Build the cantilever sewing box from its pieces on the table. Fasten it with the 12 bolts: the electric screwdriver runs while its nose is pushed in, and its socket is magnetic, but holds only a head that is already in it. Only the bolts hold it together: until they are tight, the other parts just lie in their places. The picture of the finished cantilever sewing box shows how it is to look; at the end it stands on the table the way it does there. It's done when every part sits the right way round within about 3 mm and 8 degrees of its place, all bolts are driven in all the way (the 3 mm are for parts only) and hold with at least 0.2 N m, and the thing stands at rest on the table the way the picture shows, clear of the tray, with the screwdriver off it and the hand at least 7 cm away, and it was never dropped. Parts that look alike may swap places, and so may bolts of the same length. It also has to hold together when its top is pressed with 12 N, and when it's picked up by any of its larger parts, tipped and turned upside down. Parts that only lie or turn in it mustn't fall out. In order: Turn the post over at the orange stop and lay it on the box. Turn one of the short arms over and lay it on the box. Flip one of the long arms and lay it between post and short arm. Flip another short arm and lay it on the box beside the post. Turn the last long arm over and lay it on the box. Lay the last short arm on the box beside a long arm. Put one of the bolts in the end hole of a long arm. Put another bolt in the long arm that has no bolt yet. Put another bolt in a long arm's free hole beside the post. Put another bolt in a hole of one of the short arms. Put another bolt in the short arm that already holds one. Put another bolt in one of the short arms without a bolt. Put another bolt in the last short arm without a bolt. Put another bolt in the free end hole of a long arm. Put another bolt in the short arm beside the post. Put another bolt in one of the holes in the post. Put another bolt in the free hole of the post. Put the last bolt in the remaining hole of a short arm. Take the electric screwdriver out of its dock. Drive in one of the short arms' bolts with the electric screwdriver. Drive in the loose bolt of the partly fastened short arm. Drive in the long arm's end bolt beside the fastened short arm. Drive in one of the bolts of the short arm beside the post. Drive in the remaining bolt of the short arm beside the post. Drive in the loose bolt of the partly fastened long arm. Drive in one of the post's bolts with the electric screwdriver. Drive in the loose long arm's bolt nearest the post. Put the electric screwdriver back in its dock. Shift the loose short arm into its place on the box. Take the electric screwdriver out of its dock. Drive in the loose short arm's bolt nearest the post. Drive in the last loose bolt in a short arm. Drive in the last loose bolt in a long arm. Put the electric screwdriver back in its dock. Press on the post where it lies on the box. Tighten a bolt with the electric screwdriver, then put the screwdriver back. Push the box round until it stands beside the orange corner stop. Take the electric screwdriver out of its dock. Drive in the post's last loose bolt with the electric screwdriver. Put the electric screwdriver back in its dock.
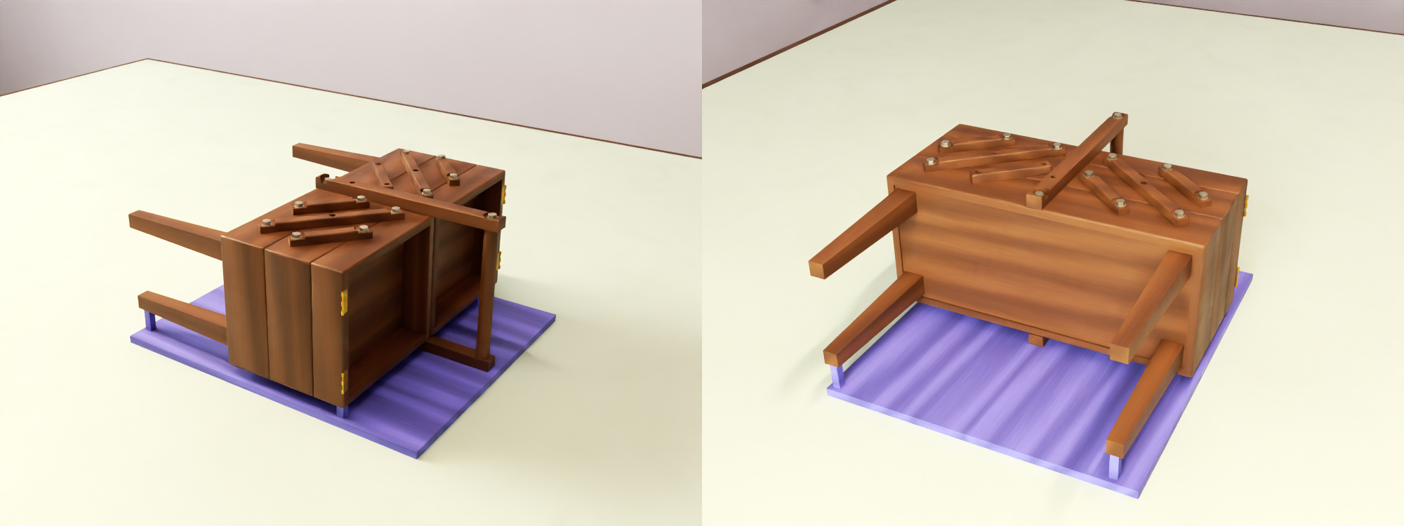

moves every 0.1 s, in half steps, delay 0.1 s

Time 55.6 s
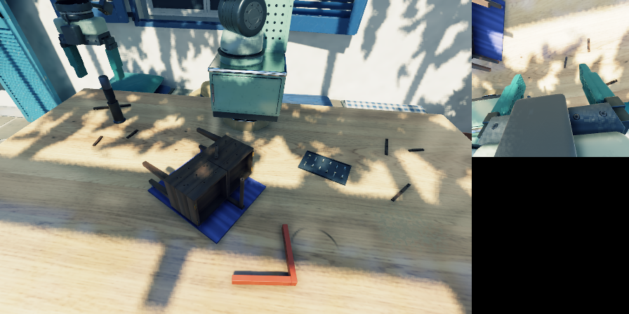C541 R413557393500600500401500513094e468450429

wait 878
R498500501
R494498509500504500500
R487496521500510500494
R474500544500520500500
R462506565500528500488
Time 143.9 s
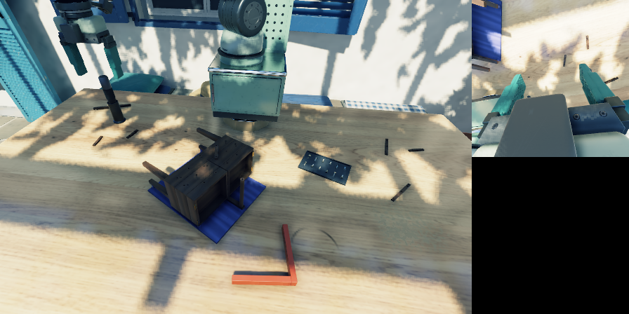C541 R412557396500600500401500517089e468450429

R450518580500534500500
R447524586500536500495
R447528586500536500500
R446524587500536500494
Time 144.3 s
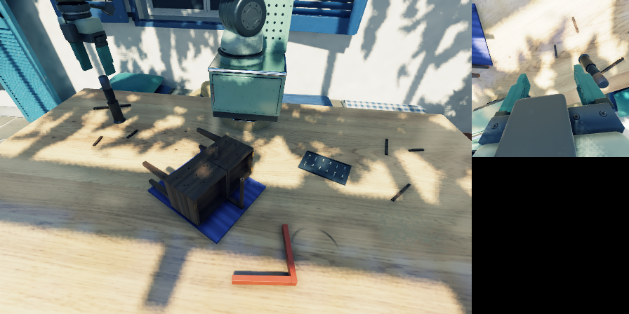C541 R402561412500600500408500540077e463451433

R446524587500536500500
R447520586500538500494
R447518586501538502500
R447518586501538502495
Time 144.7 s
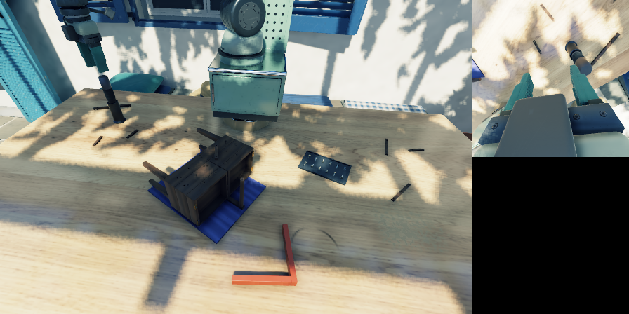C541 R391565430500600500422500563065e455455437

R445518590500538500500
R444518589500538500494
R447518586500536500500
R448524584501536502495
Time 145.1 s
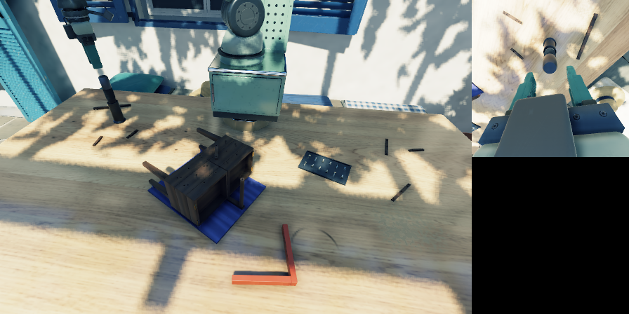C541 R379569448500600500442500582054e446461442

R449534582501534502500
R454548575500532500497
R462560562500528500500
R469570547501522502500
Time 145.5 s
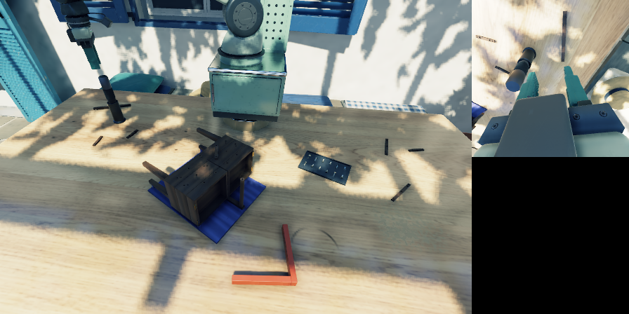C541 R369577465500600500463500593046e435470448

R477574535501514502500
R485576524500510500500
R491570516500506500500
R493566512500504500503
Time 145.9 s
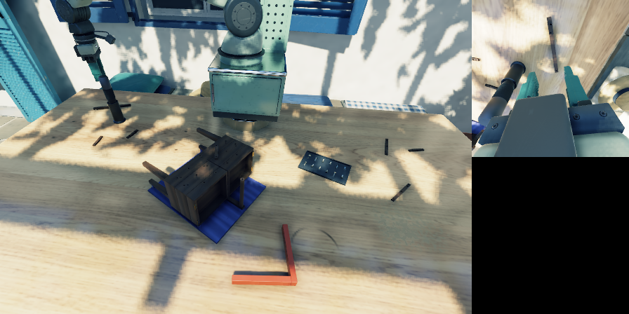C541 R365592471500600500473500596046e427482452

R496556508
R498552504499502503500
R499548503499502503495
R499546503
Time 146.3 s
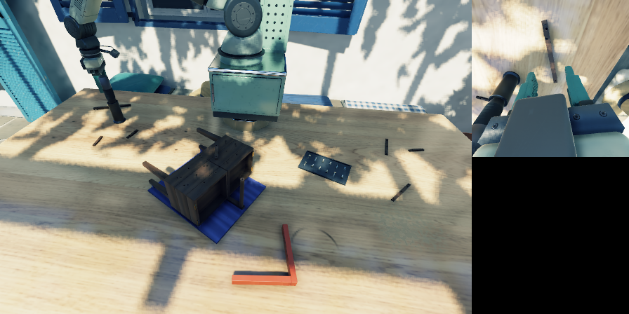C541 R364604473500600500475500597049e422490454

R497544502
R498542501
R499532503
R500520500
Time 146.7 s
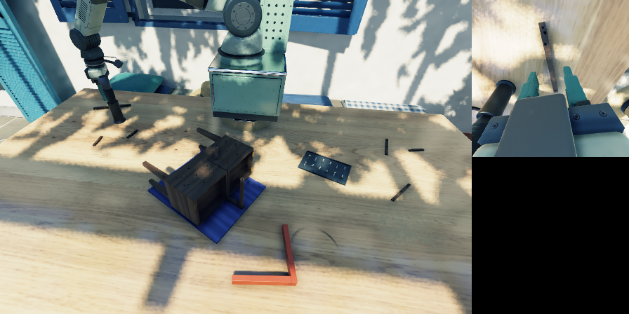C541 R364613473500600500475500597044e420497455

R500510500
hold
R500498500500502500500
hold
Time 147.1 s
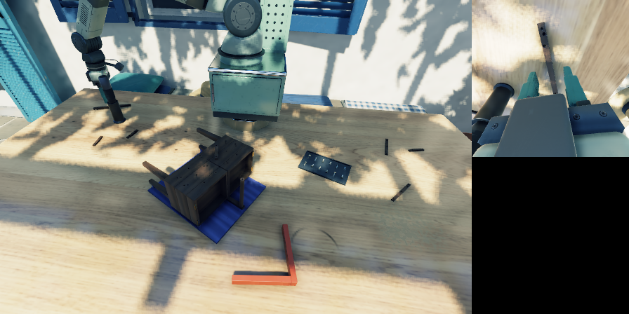C541 R364615473499600500475500597044e419499455

hold
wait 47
R498502501500500500495
R494506499
R489512498500498500484
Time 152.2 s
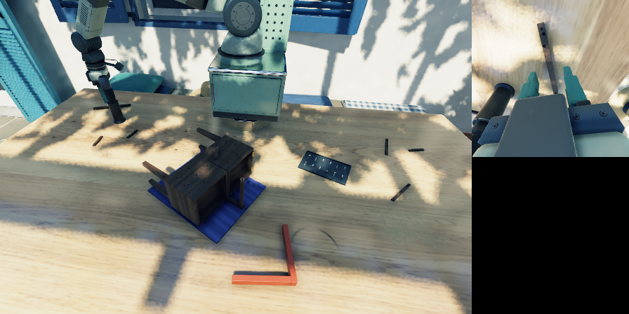C541 R363615473500600500476500597044e419499455

R481522496
R477532494500500500494
R477534494
R482530495500500500500
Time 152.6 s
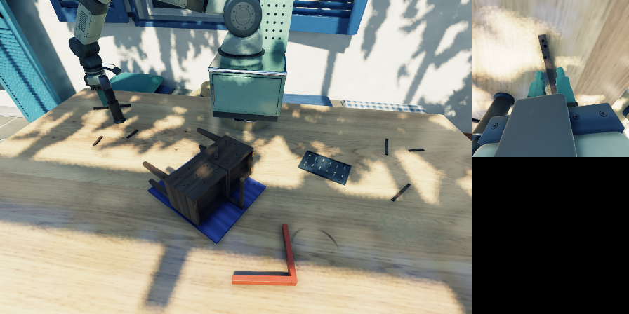C541 R359620472500600500475500597022e417504455

R492522498
R497516499
hold
R500504500
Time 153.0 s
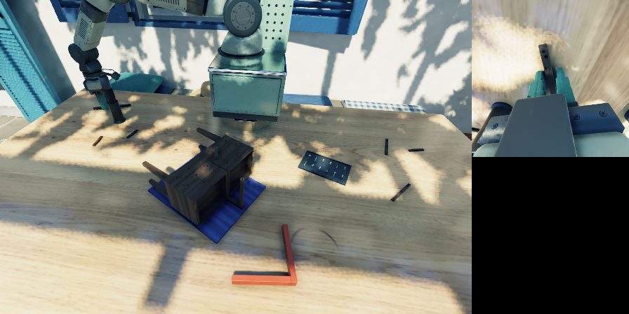C541 R358624472500600500475500597022e416510455

R500502500500500500478
hold
R500500500
hold
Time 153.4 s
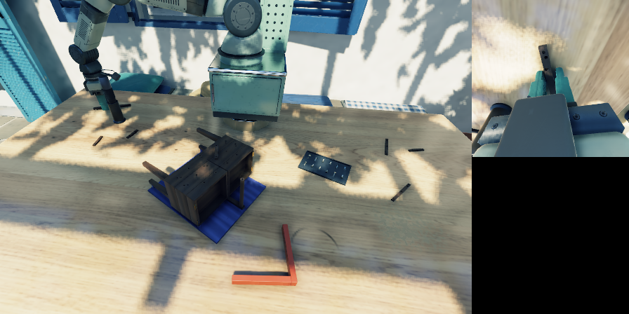C541 R358624472500600500475500597013e416511455

hold
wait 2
R500492500
R502480499
R501458497
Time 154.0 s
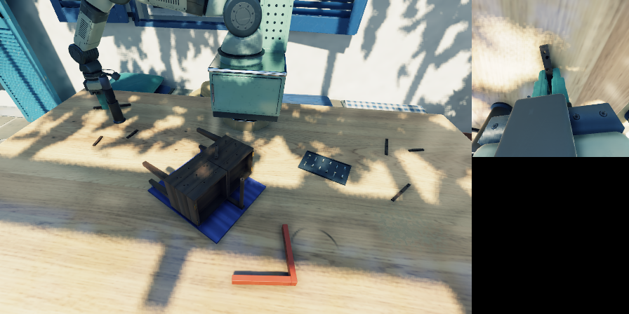C541 R358623472500600500475500597010e416510455

R499438496
R502424496502502499500
R504420495
R507416493502502499500
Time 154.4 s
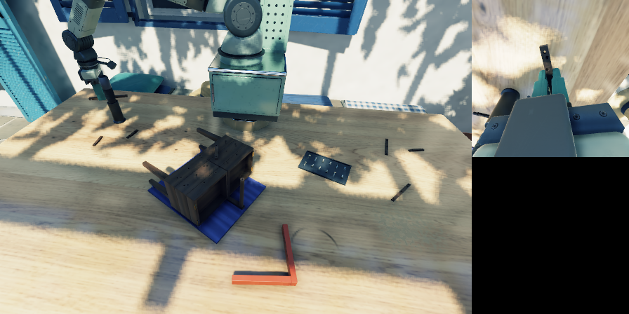C541 R358610471500600500476500597010e418501454

R509416489503502501500
R512412485503504501500
R518408480503506501500
R529412471504510499500
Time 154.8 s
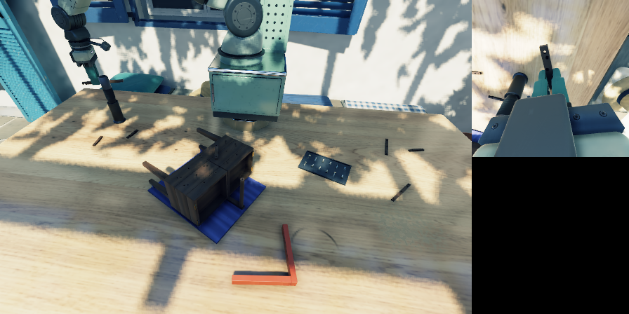C541 R360593469499600502478498598010e424488450

R537416463507512500500
R546428447510516500500
R556440436511520502500
R563460429513522501500
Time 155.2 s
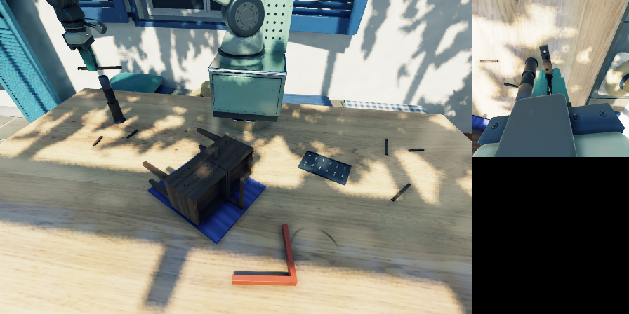C541 R369576460498600507488492599010e434474442

R568476422513524498500
R572492420515524497500
R575502418515524497500
R574508416513524498500
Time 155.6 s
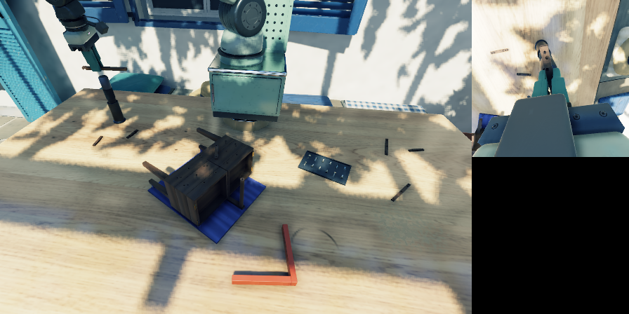C541 R383572444501599517505483598010e446466427

R570514421513524498500
R569518420515524497500
R570522419514524495500
R572522417514526495500
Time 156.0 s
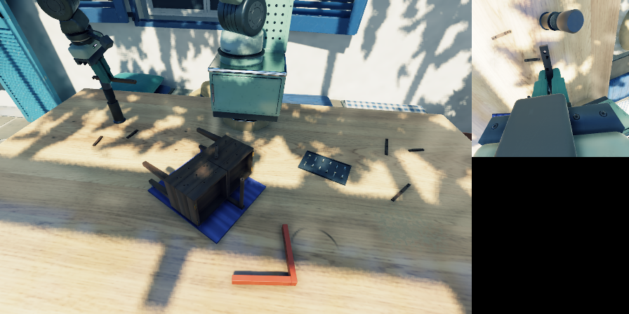C541 R398575427506596527521473594010e456466412

R572520420514526495500e543526432
R570522419513524494500
R570522419513524494500
R573522419513524494500
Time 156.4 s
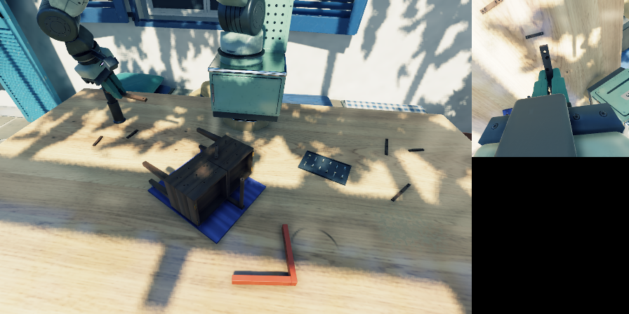C541 R413580410514593534536463586010e465471397

R575520418512524492500
R572518417512526492500
R572516417512526492500
R574516416510526491500
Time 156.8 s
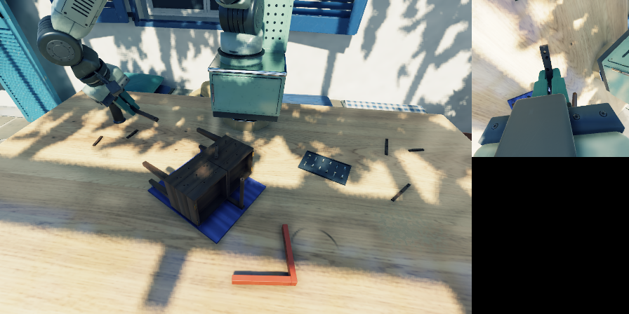C541 R428584393525589539549454574010e472477387

R577514417510526491500
R577512417510526491500
R575510418509526489500
R575508415509526489500
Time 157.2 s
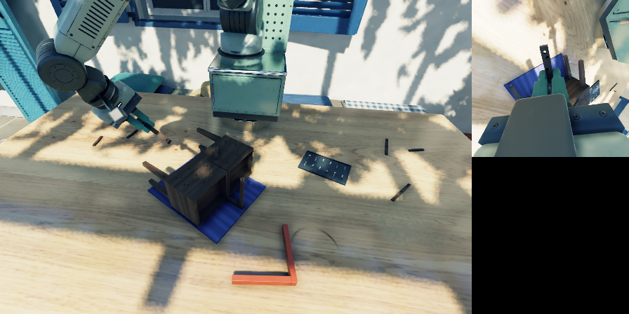C541 R444586376538584540558445560010e478484380

R577506414509526489500
R575506415508526487500
R574506416508526487500
R577502414507528486500
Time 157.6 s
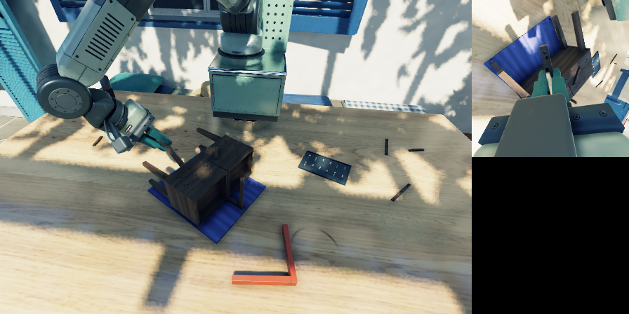C541 R460587359552577537563436545010e481491375

R579500413507528486500
R578500411505526487500
R576500412505526487500
R579500410504528485500
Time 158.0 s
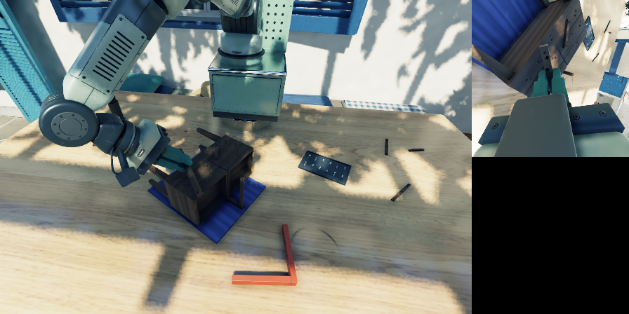C541 R476587341565570531563428529010e483498372

R578500411503528483500
R576502412502528484500
R574508414503528486500
R572516417503526486500
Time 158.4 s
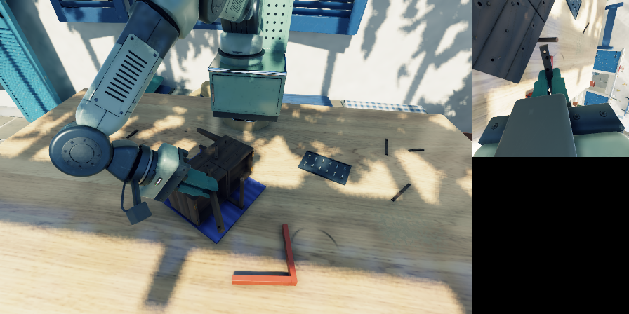C541 R492588323577561519559421515010e484506369

R569526420500526486500e513556487
R563536429499524488500
R555546439500520490500
R540552451499516491500
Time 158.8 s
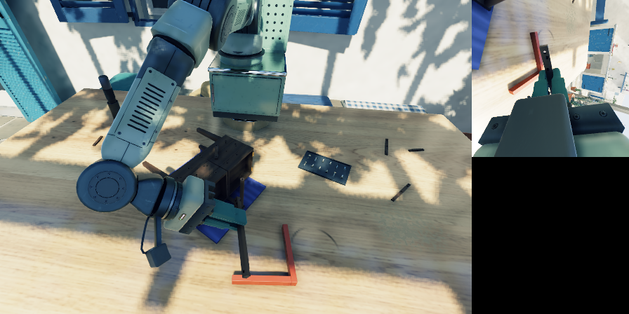C541 R507593308584553507553415504010e487517366

R529558464498512494500
R518558476498510497500
R510556486
R504552492
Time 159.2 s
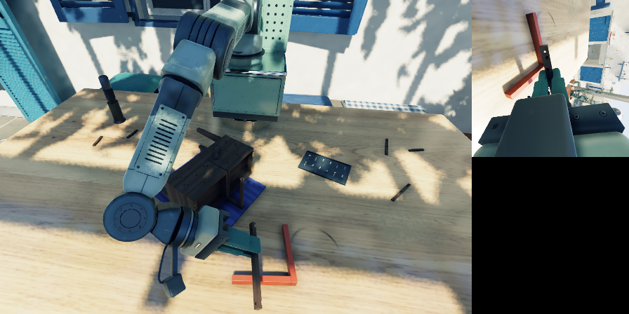C541 R512604301587550500550413500010e487530365

R503550493500502500500
R504540495
R502528496
R502514496
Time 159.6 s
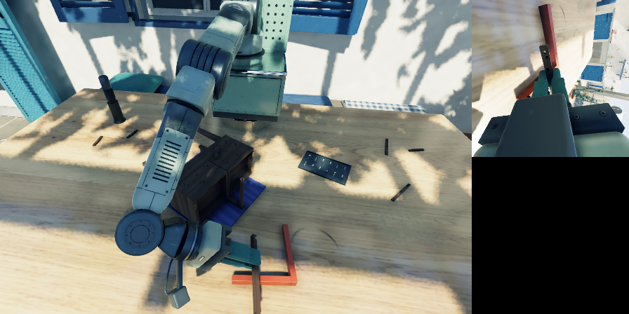C541 R513614300587550499550413500010e485542366

R502506499500502500500
R500500500
hold
hold
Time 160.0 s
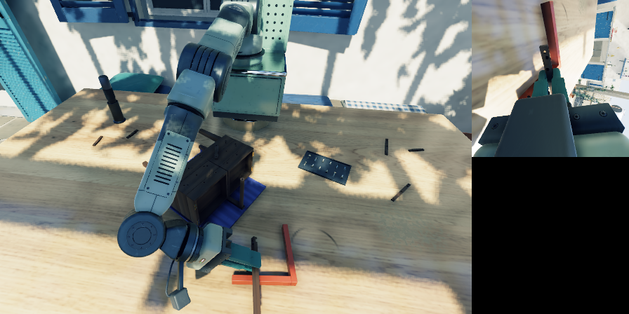C541 R513615300587550498550413500010e485544367

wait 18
R500502500
R503506501
R503510501
R503512501
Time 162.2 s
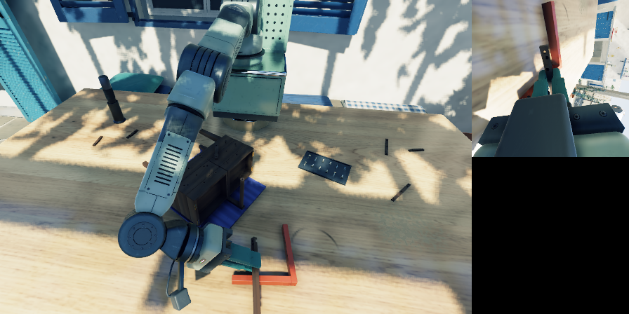C541 R514616300587550499550413500010e485544367

R501512502
R501510502
hold
R500502500500500500515
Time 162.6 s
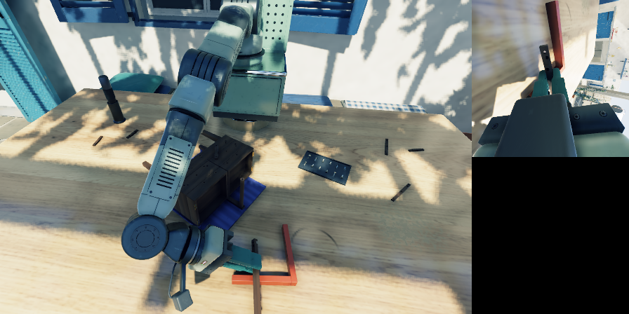C541 R514618300587550499550413500010e485547367

R500502500500500500512
hold
hold
hold
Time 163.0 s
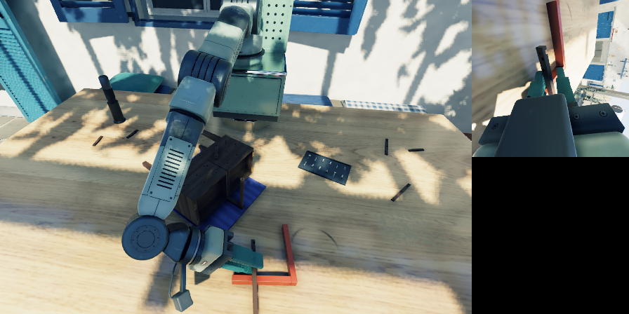C541 R514618300587550499550413500022e485547367

R500500500500500507500
R500500500500500517500
R499500498500500532500
R497502499502500542500
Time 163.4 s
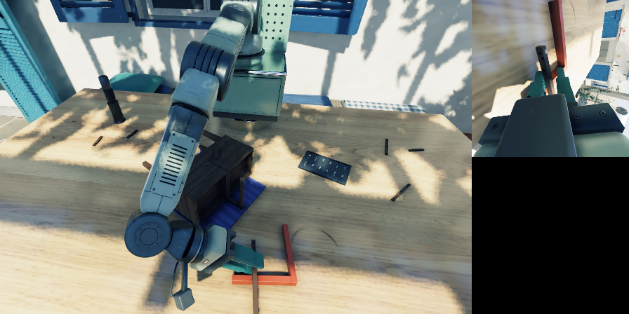C541 R514618300583556498556417500022e487543366

R497500499502500549500
R497500502503500554500e588424491
R497500499501500555500
R497500499501500555500
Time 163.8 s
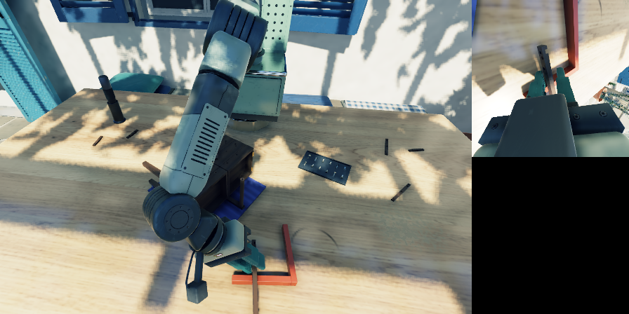C541 R513618300558581499581442499022e500526363

R496502501503500554500
R498502501504498555500
R500502500503498554500
R498502501501500548500
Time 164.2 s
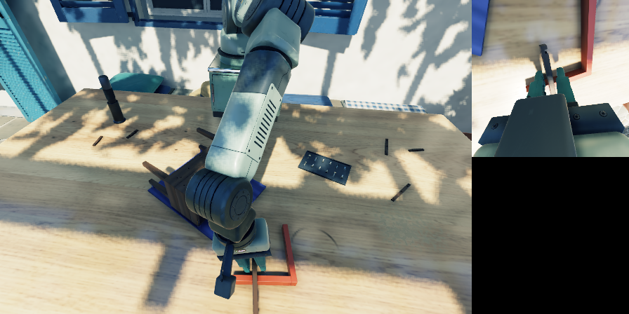C541 R513619300524597500597476499022e519519365

R498502501500500536500
R500502500500500524478
R499502498501500512500
hold
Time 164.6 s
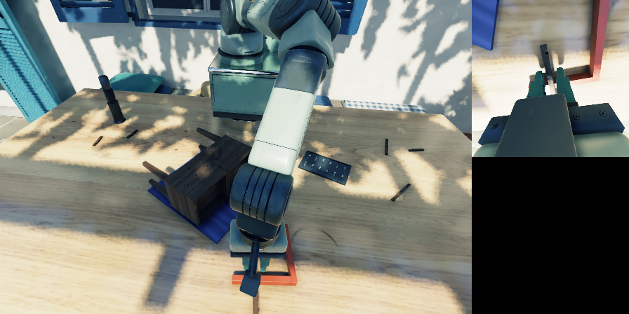C541 R513619300501600500600499499017e532520368

hold
R501500502
R501500502500500493500
R500498500499500484500
R498498501499500469500
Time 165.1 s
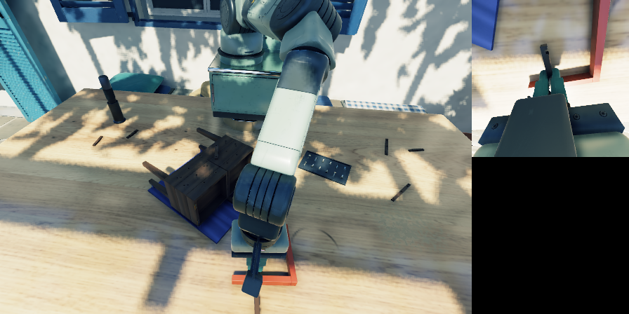C541 R513619300502600500600498499008e532520368

R500498500498500458500
R497498499500500450500
R497496499499500448500
R497498499499500448500
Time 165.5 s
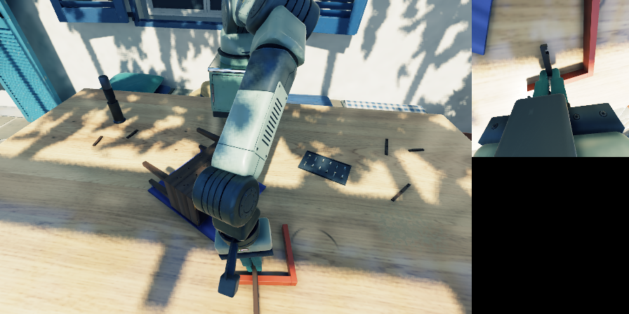C541 R513619300528596500596472499008e519518365

R500498500500500450500
R498500501499500452500
R497500499497500453500
R499500498499500460500
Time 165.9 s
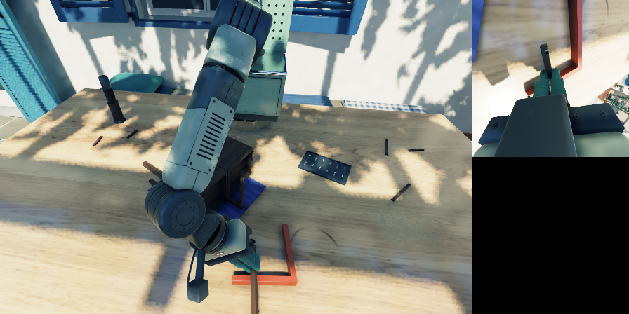C541 R512618300560580499580440499008e500525363

R497500499499500467500
R500500500499500477500
R498500501500500486515
R500500500500500493514
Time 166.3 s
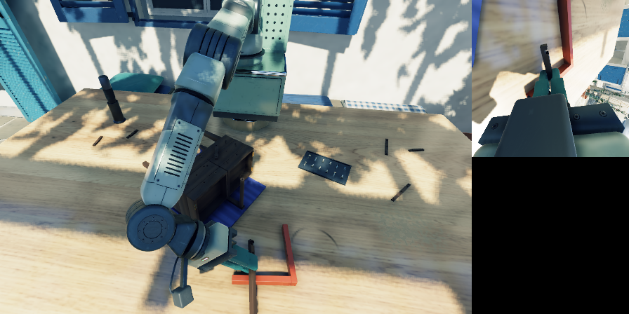C541 R512618300577564499564423500008e489536365

hold
hold
R500498500499500503500
R500500500501500509500
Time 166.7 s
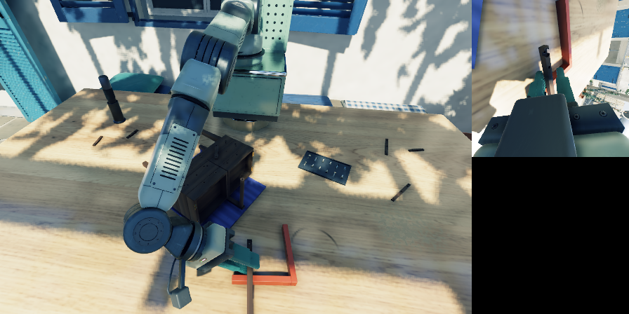C541 R511618300579561499561421500022e488538365

R500500500501500519500e533466492
R498502501501500531500
R496498501500500543505
R494500502500500550500
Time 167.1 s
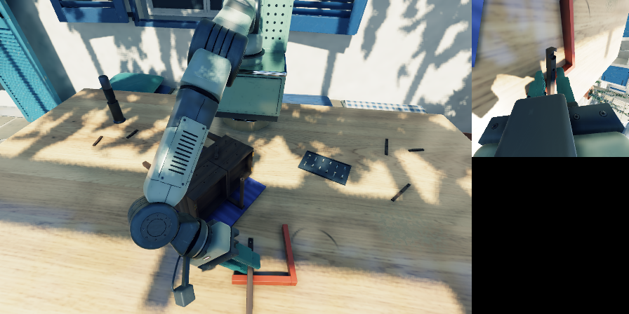C541 R511618300571570499570429499022e494532364

R496498501501500555500
R496496501502500557497
R497494499503500554500
R498492497501500552500
